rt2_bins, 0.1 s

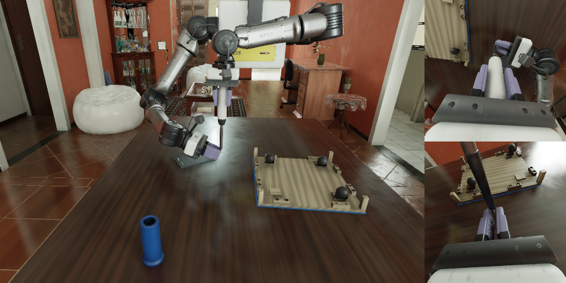R 487 -152 82, 16 93 -34, 99 -17 0, 9. L 488 -136 266, 3 -1 -100, -12 -99 1, 30. Base. Camera 1295 -159 466, -92 -1 -39, -1 100 1

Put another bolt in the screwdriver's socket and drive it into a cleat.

0 128 128 128 128 128 128 229 128 128 128 128 128 128 252 128 128 128
